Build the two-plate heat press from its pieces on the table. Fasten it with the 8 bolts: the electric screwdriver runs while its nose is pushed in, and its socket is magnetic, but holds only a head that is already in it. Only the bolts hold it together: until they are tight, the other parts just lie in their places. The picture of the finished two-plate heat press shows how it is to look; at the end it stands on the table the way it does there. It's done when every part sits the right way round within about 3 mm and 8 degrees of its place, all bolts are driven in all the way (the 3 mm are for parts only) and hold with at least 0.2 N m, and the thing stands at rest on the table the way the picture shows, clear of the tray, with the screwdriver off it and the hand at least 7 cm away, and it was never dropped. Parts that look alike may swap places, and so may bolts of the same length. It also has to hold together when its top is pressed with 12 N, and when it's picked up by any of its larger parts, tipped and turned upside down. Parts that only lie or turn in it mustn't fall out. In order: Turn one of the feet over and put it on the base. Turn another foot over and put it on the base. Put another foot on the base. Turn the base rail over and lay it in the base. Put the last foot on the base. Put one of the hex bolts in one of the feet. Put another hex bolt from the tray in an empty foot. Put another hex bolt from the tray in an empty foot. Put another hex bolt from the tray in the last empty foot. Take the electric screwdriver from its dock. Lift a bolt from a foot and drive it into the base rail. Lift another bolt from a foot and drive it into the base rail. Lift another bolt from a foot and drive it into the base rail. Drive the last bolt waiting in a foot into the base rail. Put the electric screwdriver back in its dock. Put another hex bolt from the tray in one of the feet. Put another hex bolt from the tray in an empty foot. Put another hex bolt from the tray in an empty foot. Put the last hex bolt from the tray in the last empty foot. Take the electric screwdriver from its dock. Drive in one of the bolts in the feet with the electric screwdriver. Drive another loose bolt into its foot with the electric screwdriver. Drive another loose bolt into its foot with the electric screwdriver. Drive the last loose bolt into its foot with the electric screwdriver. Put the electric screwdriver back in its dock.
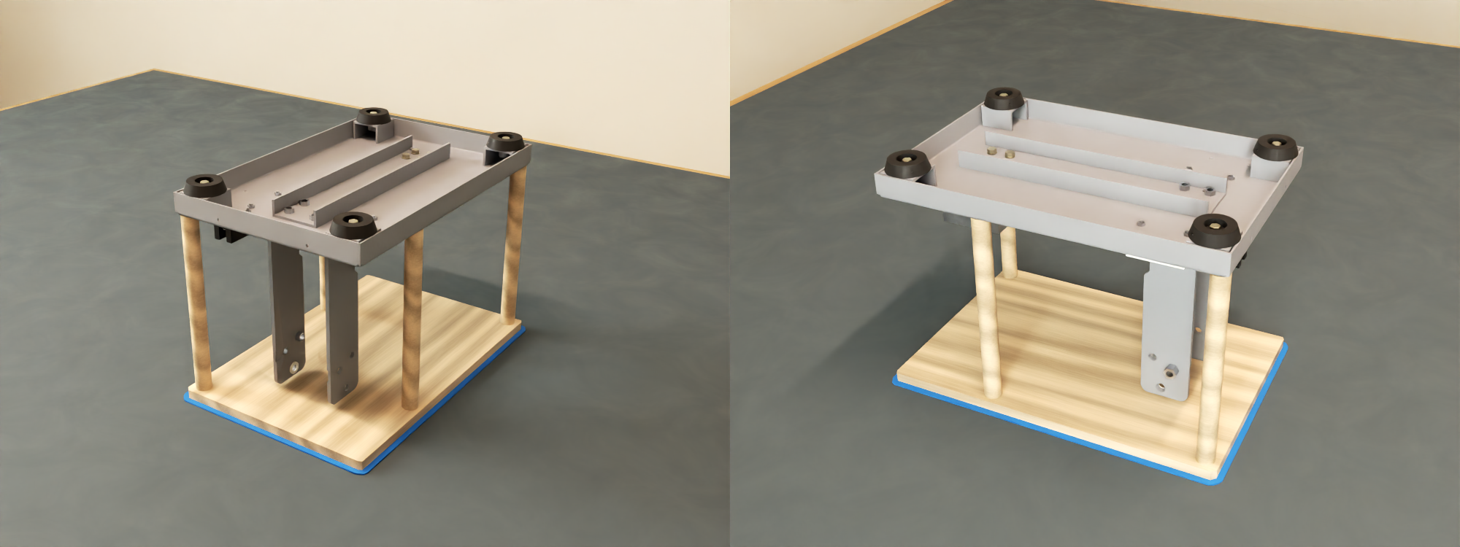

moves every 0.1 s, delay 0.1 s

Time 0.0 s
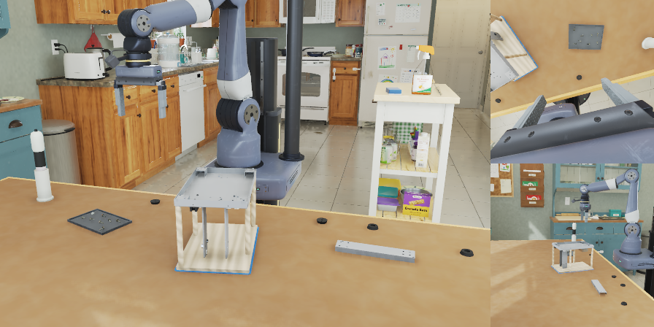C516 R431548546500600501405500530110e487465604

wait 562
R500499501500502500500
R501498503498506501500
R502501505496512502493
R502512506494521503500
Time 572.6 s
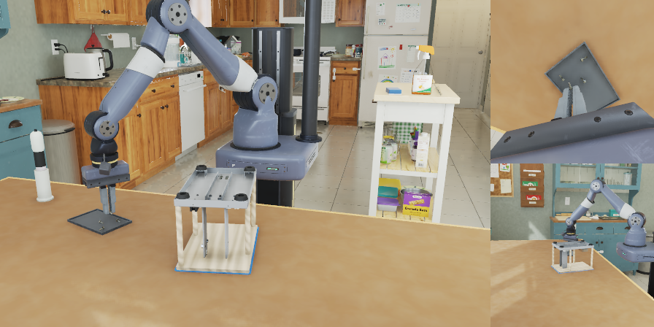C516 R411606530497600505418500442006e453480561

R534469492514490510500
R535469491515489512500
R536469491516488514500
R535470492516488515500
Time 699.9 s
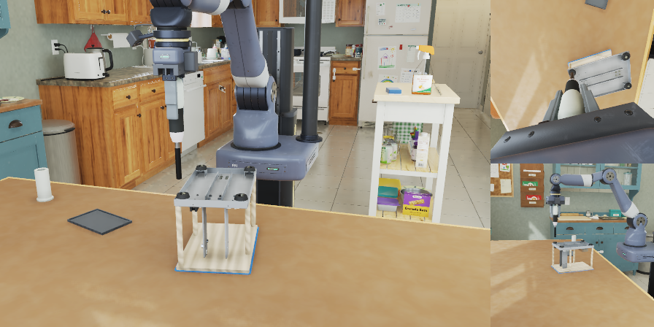C516 R465536468499600501511500599034e490469550

R499515491
R499515495
R500509499
R500504500
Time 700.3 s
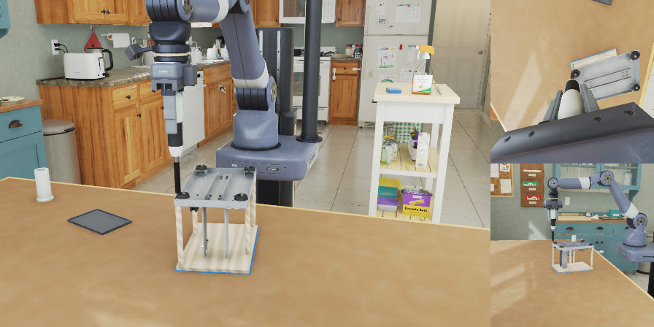C516 R465541466499600501511499599034e489471546

R500501501
R500501501
hold
hold
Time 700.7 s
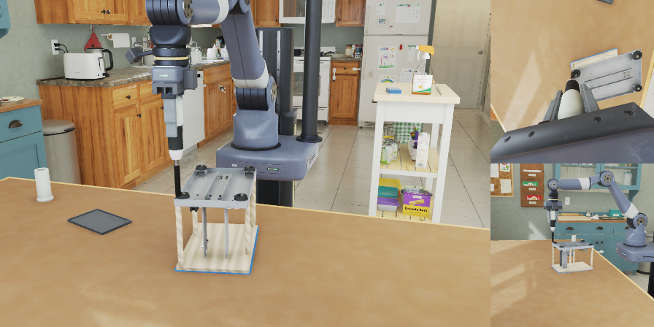C516 R465542466499600501511500599034e489472546

R499499502
R499497502
R500494502
R500491501
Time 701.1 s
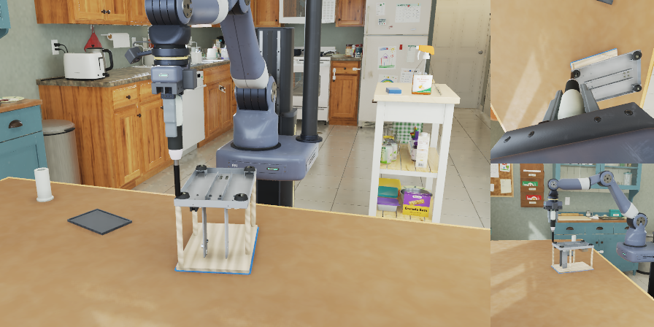C516 R465541466500600501511499599034e489472546

R500492501
hold
hold
hold
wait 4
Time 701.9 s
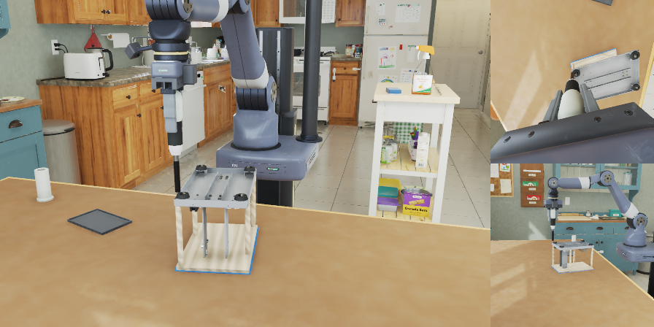C516 R465540466499600501511499599034e489471546

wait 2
R500494503
R500487506
R500484509
R501487511
R501492509
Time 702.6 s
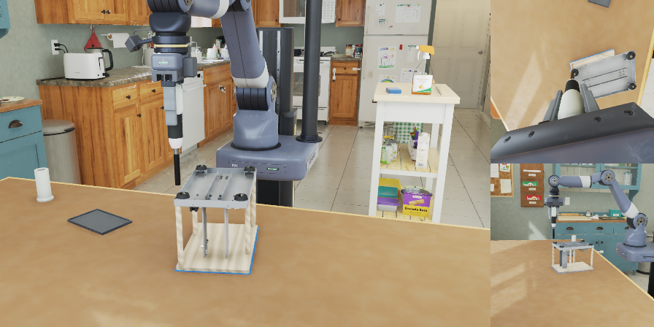C516 R465535468499600500511500599034e490469549

R500496505500501501500
hold
R500499501500500500500
hold
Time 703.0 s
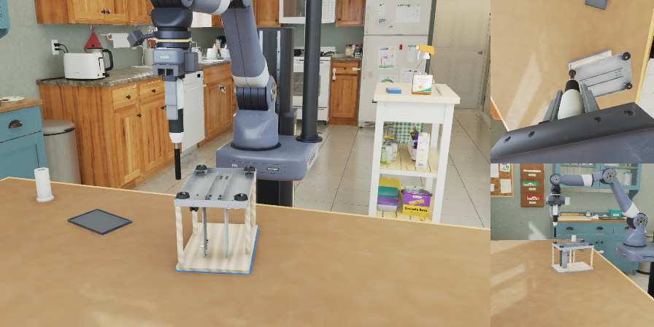C516 R465534470499600501511500599034e490468550

hold
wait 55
R500501502498500498500
R500507503495500493500
R499511504493500491500
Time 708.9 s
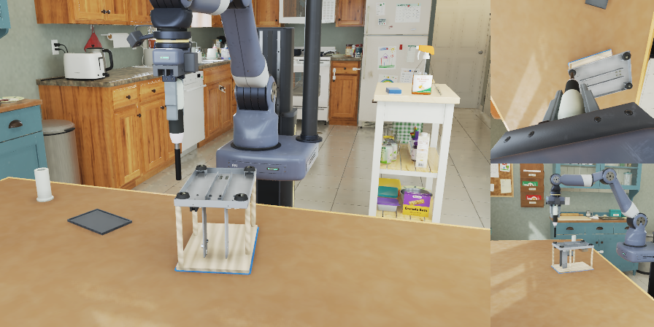C516 R465536470501600498511501599034e489467552

R499512503494500493500
R500510502496500496500
R500506502498500498500
R499501502
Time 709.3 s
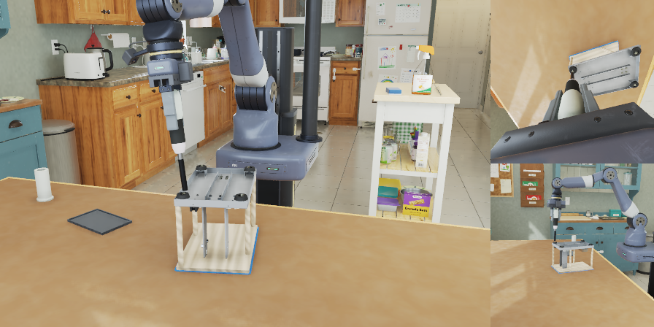C516 R465541470511599491512508599034e488466554

R499500502
hold
R499500502
R498500503
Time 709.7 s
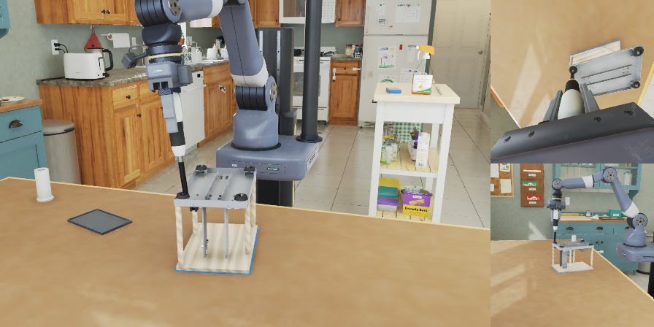C516 R465542471511599491512508599034e488466554

R497499504
R497500504
R497501503
R497501503500495500500
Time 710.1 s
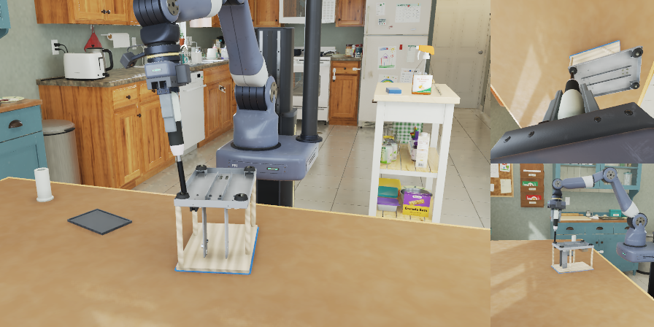C516 R464541471511599490512508599034e487466554

R496502504498487501500
R496502504496475502500
R497501503493462502500
R499501502492453504500
